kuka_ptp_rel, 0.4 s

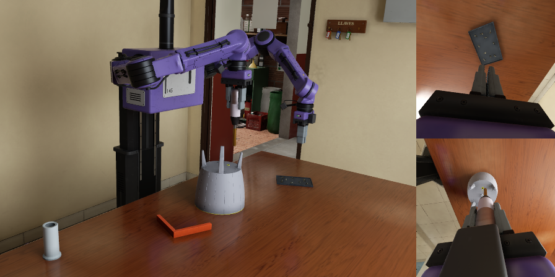R joints 95 35 104 100 48 132 104, 482 -101 360, 2 1 -100, 100 7 2, 35. L joints 121 28 31 83 -33 -67 48, 576 252 187, 0 0 -100, -2 100 0, 8. Torso joints 791. Base. Camera 1288 -1297 619, -59 77 -26, 79 62 4

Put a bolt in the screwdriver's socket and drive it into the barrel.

R: PTP_REL {A1 3.21, A2 -16.61, A3 -1.62, A4 -15.86, A5 -0.45, A6 0.90, A7 2.59}
R: GRIP(25.6)
L: GRIP(8.8)
